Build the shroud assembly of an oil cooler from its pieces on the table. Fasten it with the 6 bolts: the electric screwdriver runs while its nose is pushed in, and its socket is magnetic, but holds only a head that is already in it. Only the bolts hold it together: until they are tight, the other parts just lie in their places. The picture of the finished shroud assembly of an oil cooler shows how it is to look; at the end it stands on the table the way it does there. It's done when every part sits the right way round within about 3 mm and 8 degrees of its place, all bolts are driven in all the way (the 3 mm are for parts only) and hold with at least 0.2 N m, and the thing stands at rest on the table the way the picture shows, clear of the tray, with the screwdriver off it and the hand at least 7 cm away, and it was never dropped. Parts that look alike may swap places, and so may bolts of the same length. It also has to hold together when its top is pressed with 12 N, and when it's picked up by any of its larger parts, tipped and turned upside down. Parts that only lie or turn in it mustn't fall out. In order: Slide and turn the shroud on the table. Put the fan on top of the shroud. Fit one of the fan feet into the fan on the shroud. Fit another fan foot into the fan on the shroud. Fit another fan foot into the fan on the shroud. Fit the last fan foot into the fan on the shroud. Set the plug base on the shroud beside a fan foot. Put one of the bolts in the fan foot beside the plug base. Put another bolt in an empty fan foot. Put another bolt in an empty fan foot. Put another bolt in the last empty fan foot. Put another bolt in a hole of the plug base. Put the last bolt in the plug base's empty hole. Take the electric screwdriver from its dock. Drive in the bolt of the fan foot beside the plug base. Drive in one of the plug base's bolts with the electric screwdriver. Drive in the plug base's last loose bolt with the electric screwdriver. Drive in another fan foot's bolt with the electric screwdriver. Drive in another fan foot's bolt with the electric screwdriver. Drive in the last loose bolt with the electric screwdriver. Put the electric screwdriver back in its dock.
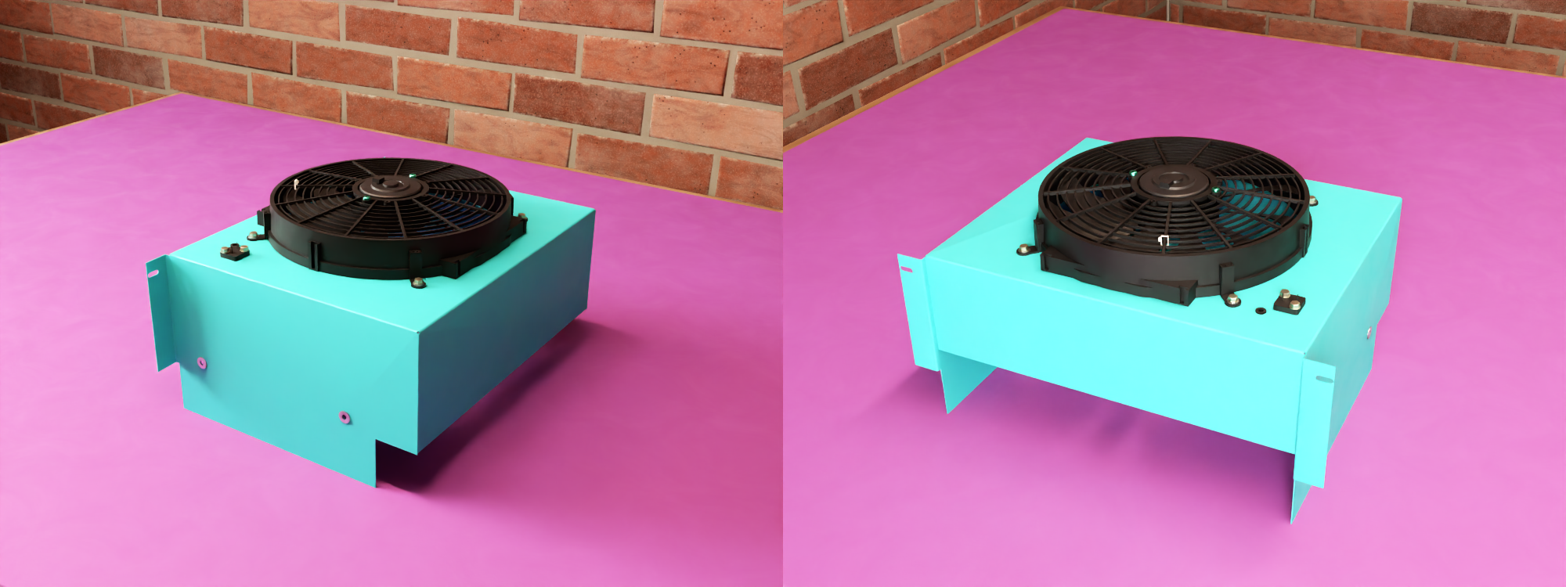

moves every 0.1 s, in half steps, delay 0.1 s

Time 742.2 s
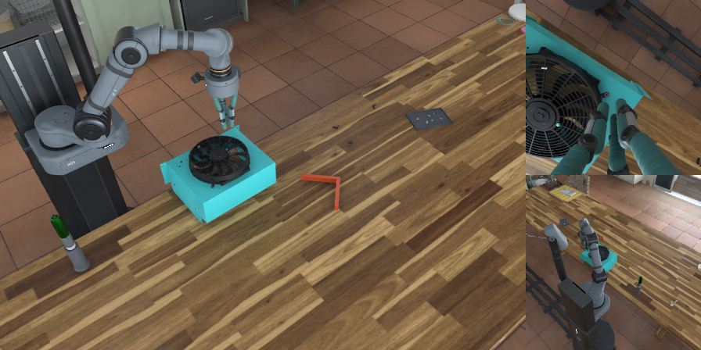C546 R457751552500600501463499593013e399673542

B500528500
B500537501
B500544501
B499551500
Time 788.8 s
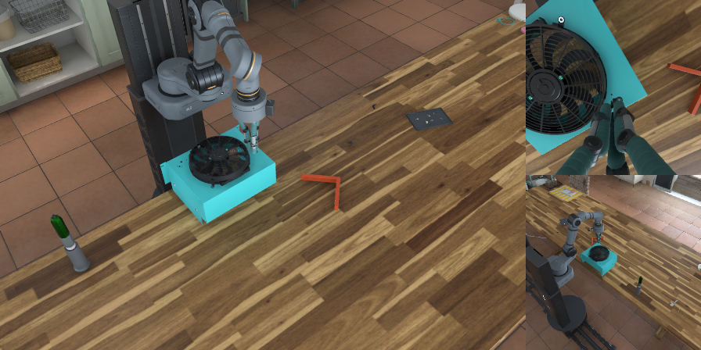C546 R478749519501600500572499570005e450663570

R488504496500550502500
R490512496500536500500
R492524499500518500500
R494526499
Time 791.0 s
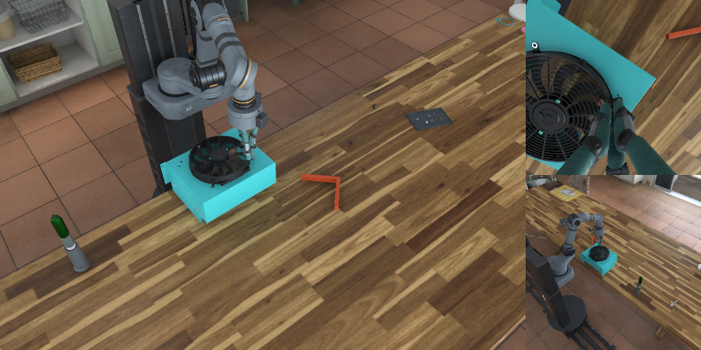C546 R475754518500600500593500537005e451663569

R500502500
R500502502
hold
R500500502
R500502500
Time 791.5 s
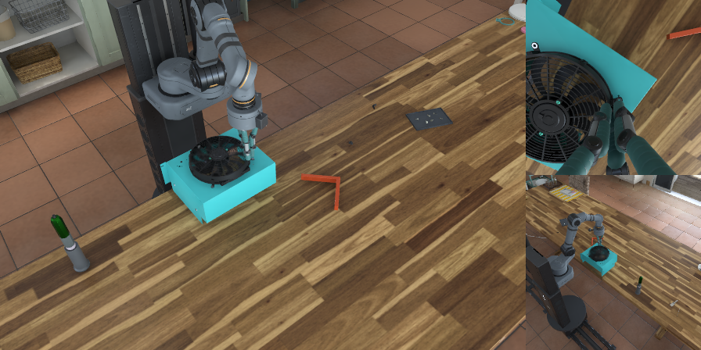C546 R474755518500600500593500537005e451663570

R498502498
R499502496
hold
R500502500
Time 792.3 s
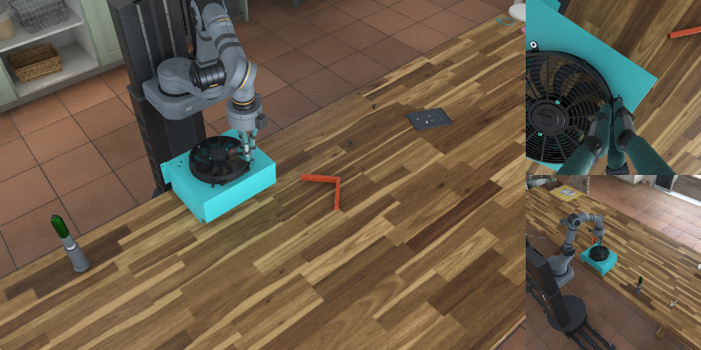C546 R474755518500600500593500537005e451663569

hold
R498502500
R498502498
hold
R500502498
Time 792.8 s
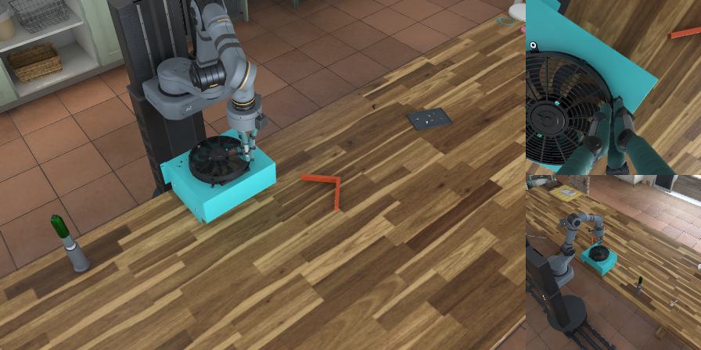C546 R474756518500600500593500537005e451664569

hold
hold
R502502500
hold
hold
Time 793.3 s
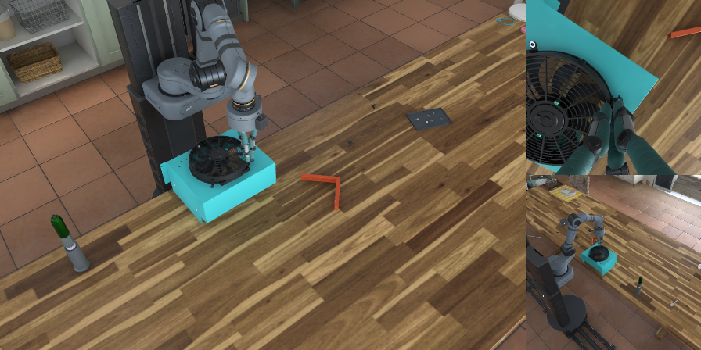C546 R474756518500600500593500537005e451664569

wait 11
R502500500
hold
R502500500500500500514
R502500500500500500507
hold
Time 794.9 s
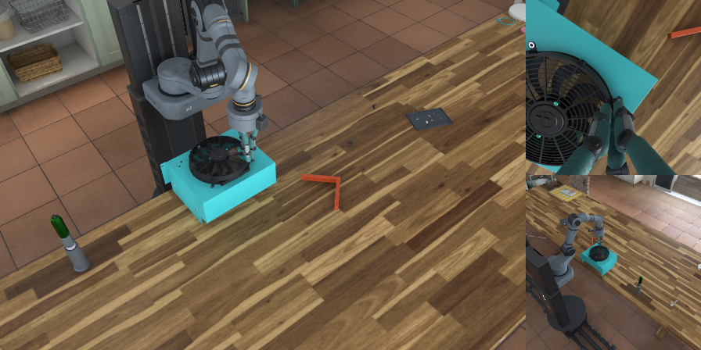C546 R475756518500600500593500537008e451664569

hold
hold
hold
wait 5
R500496500
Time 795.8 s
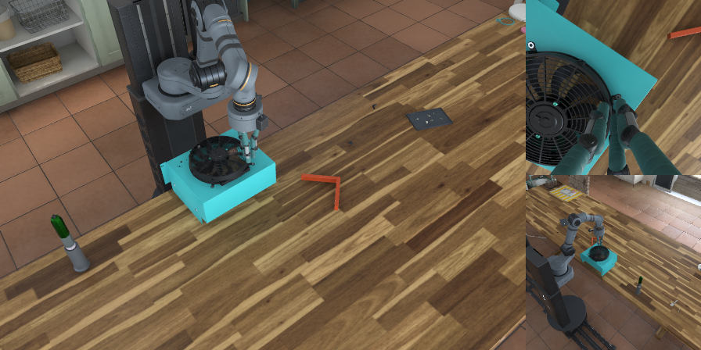C546 R475756518500600500593500537013e451664569

R504494499
R511492496
R517496497
R519500497
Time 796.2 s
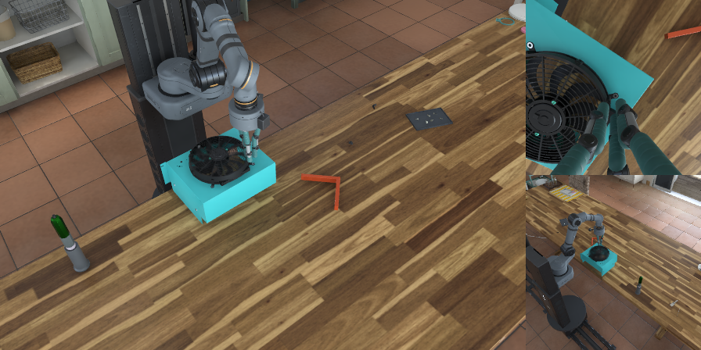C546 R476755518500600500593500537013e452664569

R517500497
R511500498
R504500499
hold
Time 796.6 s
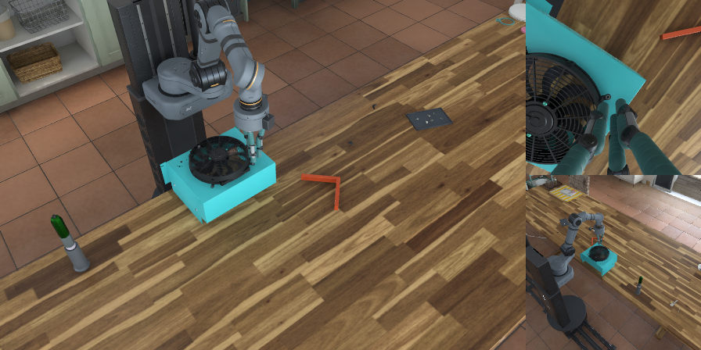C546 R479755517500600500593500537013e453665568

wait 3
R500502500
R500506500
R500508500
R500510500
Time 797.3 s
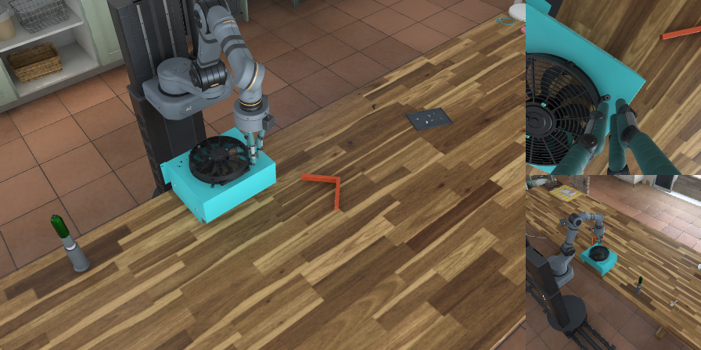C546 R479756517500600500593500537013e454665567

R500510500
R500508500
R500506500
hold
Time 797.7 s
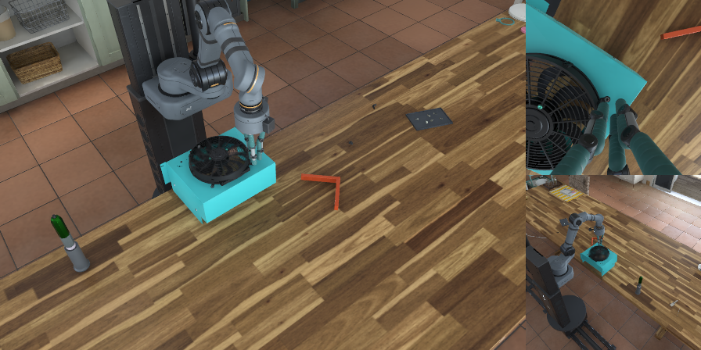C546 R479758517500600500593500537013e454665567

hold
R500500500
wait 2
R500502500
R500504500
hold
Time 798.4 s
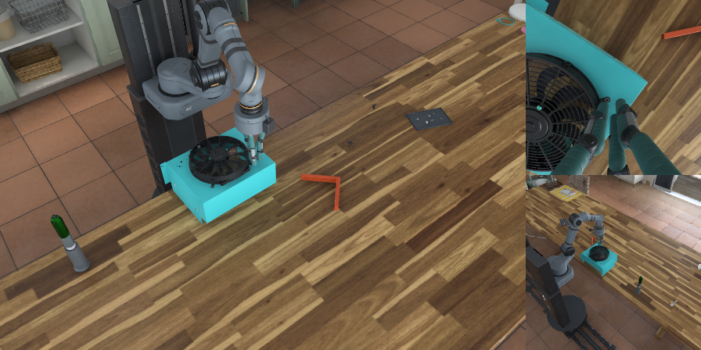C546 R479758517500600500593500537013e454665567

R500502500
R500504500
hold
hold
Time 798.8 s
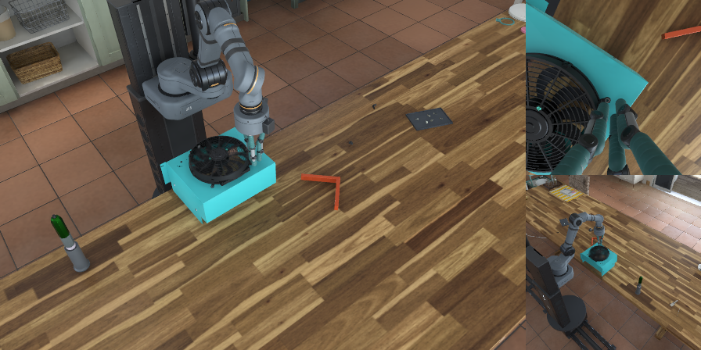C546 R479759517500600500593500537013e454665567

hold
hold
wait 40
R500498500
R502488500
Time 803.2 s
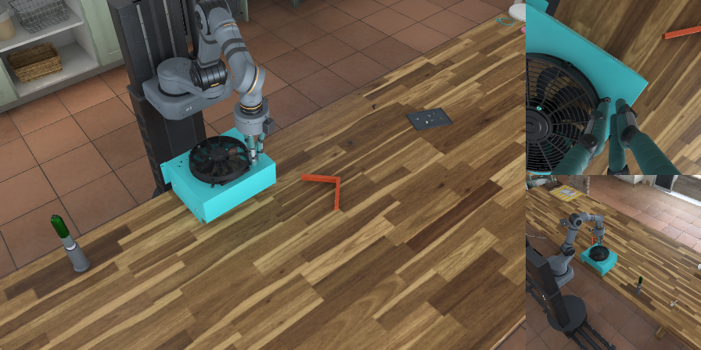C546 R479759517500600500593500537013e454665567

R505476505
R512470512498498500503
R537482536500486500500
R561500561500474500500
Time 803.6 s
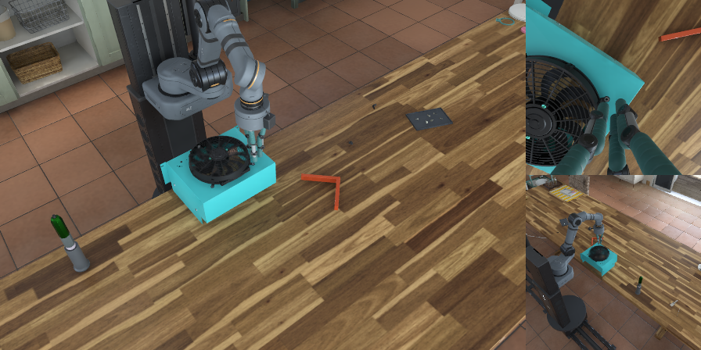C546 R480754518500600499593500538013e454664569

R572514571500472500500
R571520573500472500500
R571522571500472500500
R573520571500474500500
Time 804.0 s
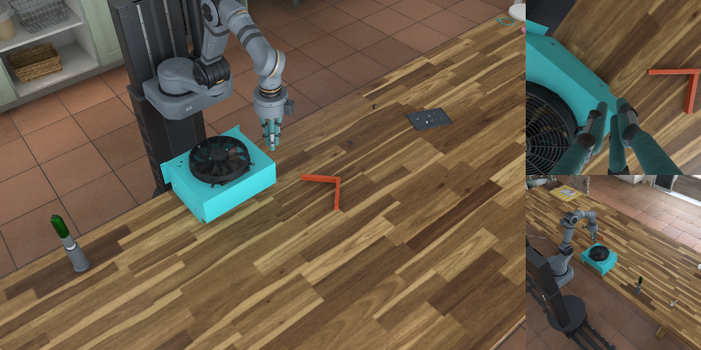C546 R495756533500600499583500556016e460664577

R573520571502474500500
R571520573502472498500
R569522572500472498500
R567524572500474498504
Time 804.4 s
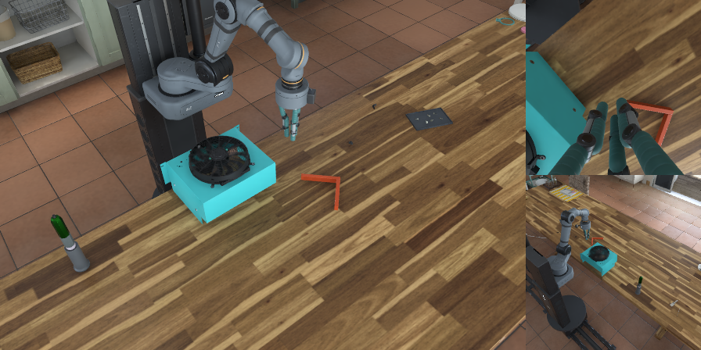C546 R511761548500600500570500572016e468665583

R568524570500474498500
R568522568500474498500
R568520568500474498500
R570518568500472498500
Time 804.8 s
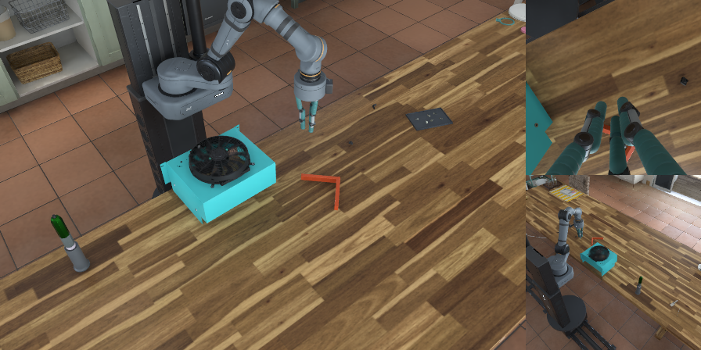C546 R526766564500600500554500584020e478668589

R570520568500472500500
R570522570500474500500
R570522570500474498500
R568520568501474496500
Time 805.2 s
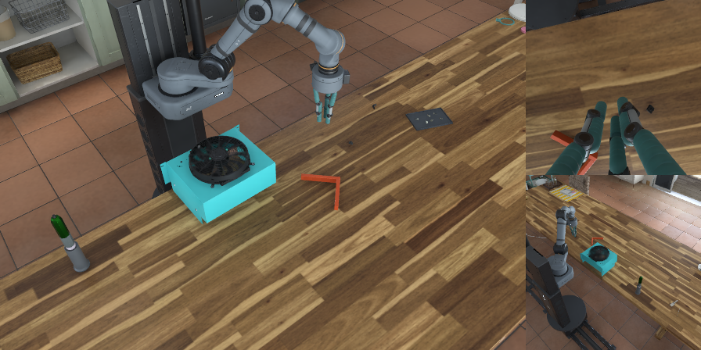C546 R541771579499600500536500593020e489674595

R563516561500476498500
R555514550500480498500
R537510534500486498500
R521504520500492498500
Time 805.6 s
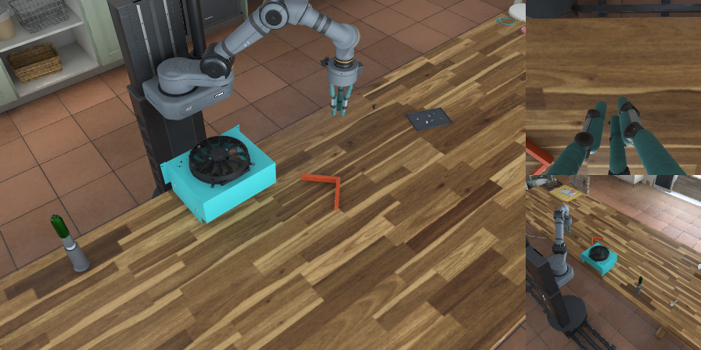C546 R554774593500600500518500598020e500682602

R511500508500496498500
hold
hold
hold
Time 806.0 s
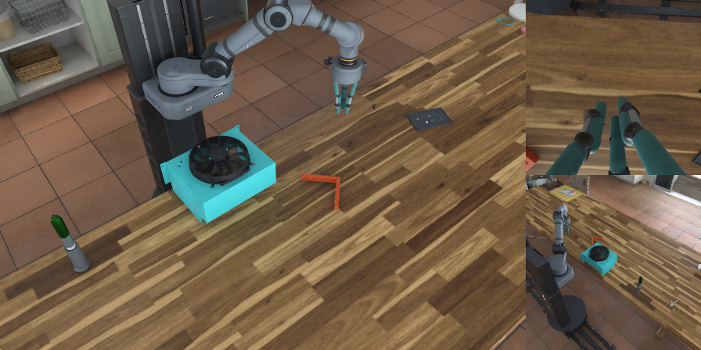C546 R557775596500600500514500599020e502684603

hold
B500502500
B500511500
B500525500
B500539500
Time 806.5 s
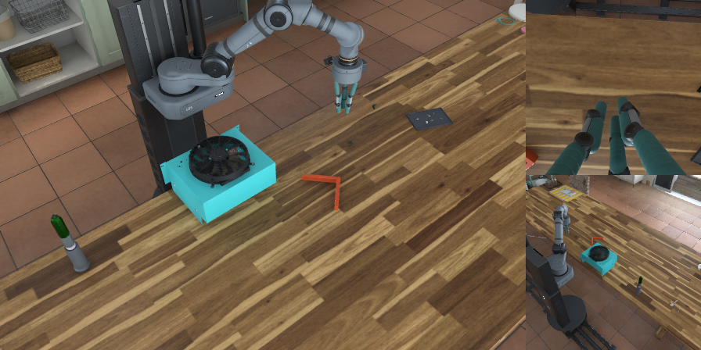C546 R558775596501600500514500599020e503684604

R503504505 B500550500
B500557499
B501560499
B501558499
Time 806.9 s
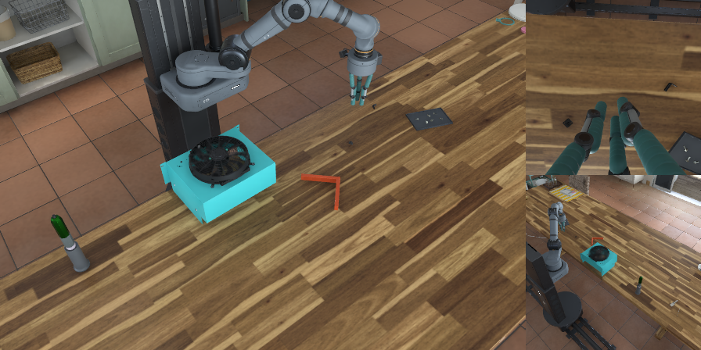C546 R575775609501600500514500599020e519683616

B500552500
B500542500
B500530500
B500516500
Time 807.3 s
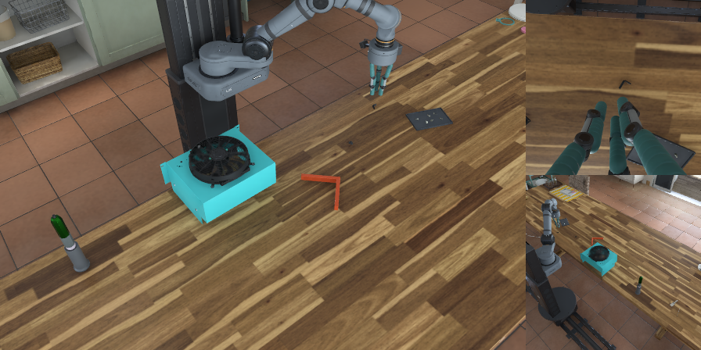C546 R594775623500600499514501599020e538684630

hold
hold
hold
hold
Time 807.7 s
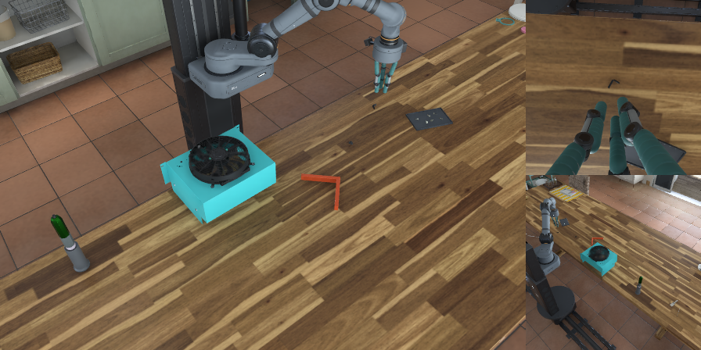C546 R597775624500600500514500599020e541684632

hold
hold
hold
hold
hold
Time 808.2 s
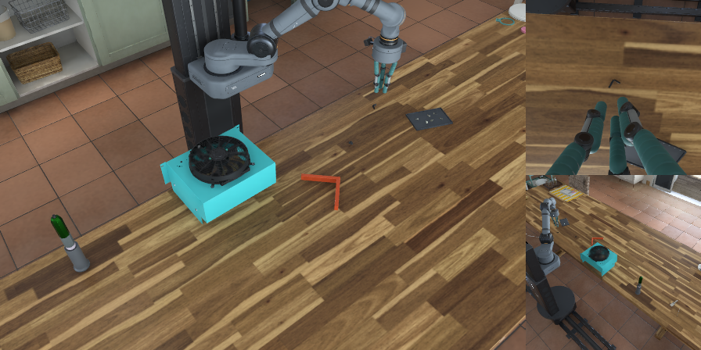C546 R597775625500600500514500599020e541684632

hold
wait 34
R500500500500496500500
R500502502500490500500
R500506502500480500500
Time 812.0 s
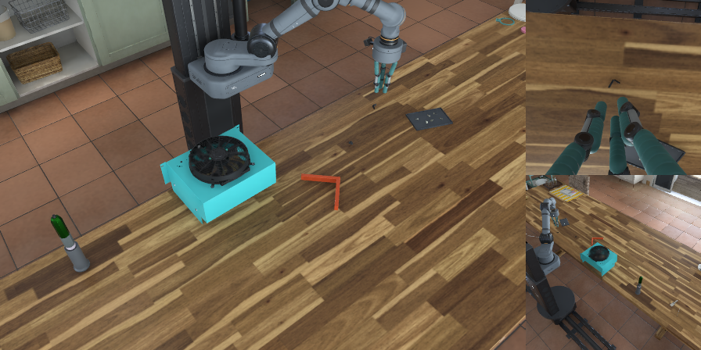C546 R597775625500600500512500599020e541684632

R501512504500468500500
R501516506500456500500
R499520506500446500500
R499520506500442500500
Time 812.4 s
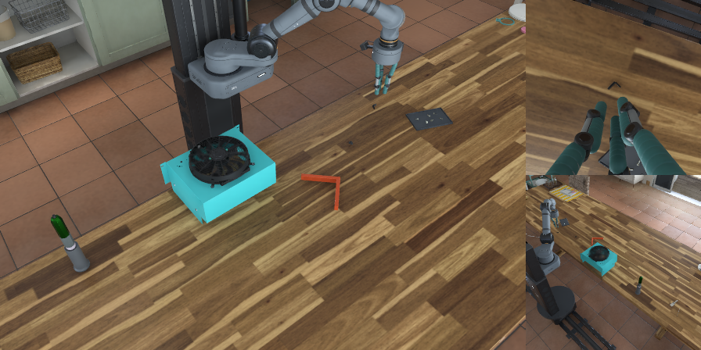C546 R597778626500600500484500599020e542684632

R499520504500442500500
R499520506500442500500
R501520506500442500500
R501520508500442500500
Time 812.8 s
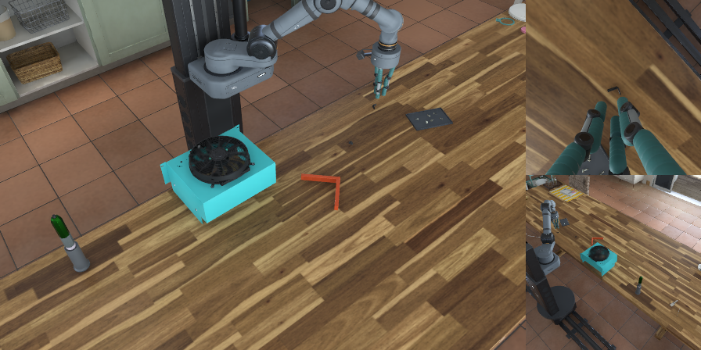C546 R597783627500600500443500582020e543686632

R501520508500442500500
R499518506500446500500
R501516506500452500500
R501512504502462500500
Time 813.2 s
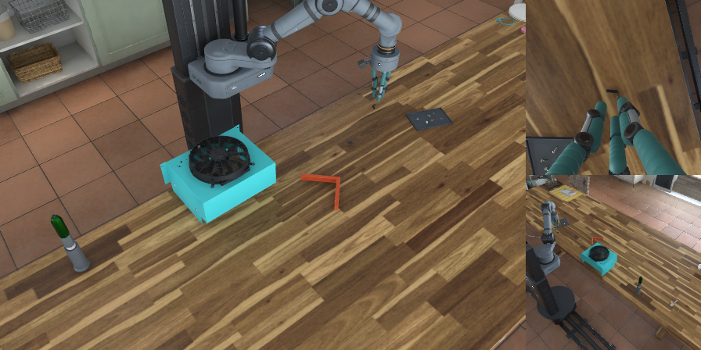C546 R597787628500600499414500551020e544687632

R502508502502476500500
R500504502500486498500
hold
R500500502500500500500
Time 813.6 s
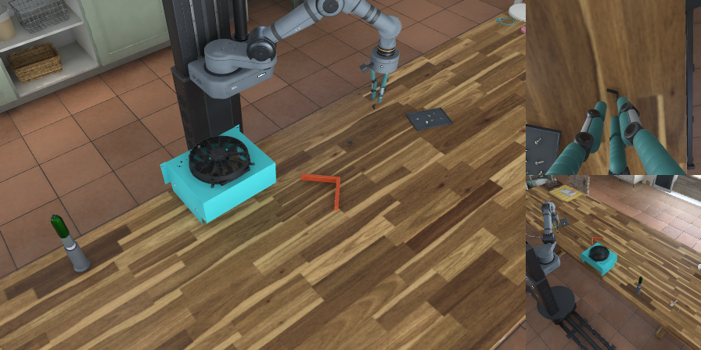C546 R597788629501600500407501536020e544688631

hold
hold
hold
R498500500
hold
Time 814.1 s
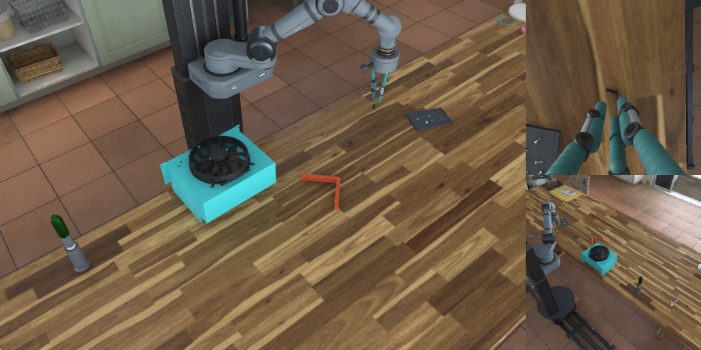C546 R597788629500600500407500536020e544688632

R500502498
R497506493
R494512487
R489522478500502500500
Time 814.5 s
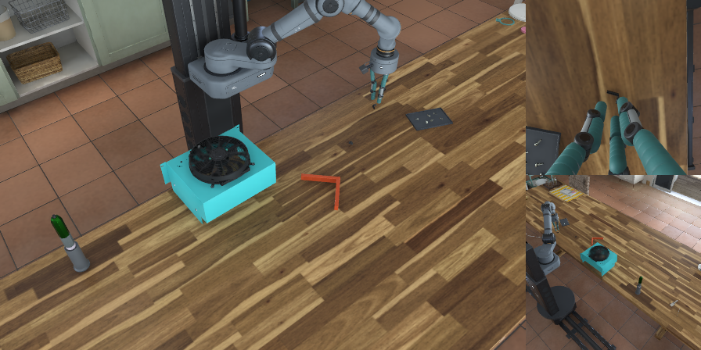C546 R596789628500600500407500536020e544688631

R486530473500504500500
R489532480
R495526491
R500518498
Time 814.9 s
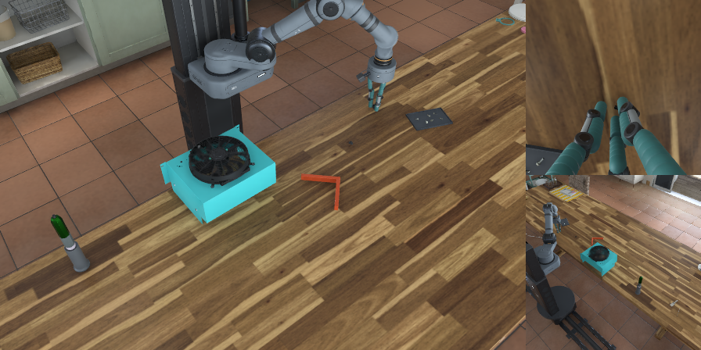C546 R594796624500600500407500538020e545690628

R500510500
hold
R500502500
R500500500500500500486
hold
